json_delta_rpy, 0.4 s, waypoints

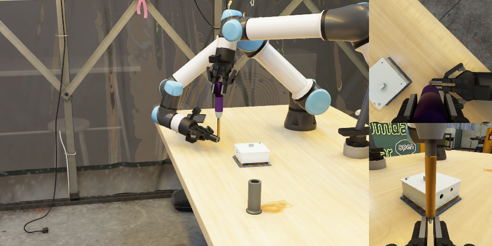R 546 -136 64, -69 70 -20, 71 70 0, 7. L 529 -118 269, 22 20 -95, 71 -70 1, 32. Camera 979 1712 656, -16 -95 -27, -99 17 -1

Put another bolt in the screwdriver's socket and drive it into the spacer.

{"right": {"position": {"x": 0.1, "y": 0.0, "z": -0.6}, "grip": 0.15}, "left": {"position": {"x": -0.1, "y": -0.1, "z": 1.1}, "rotation": {"roll": 0.0, "pitch": 0.1, "yaw": 0.0}, "grip": 0.26}}
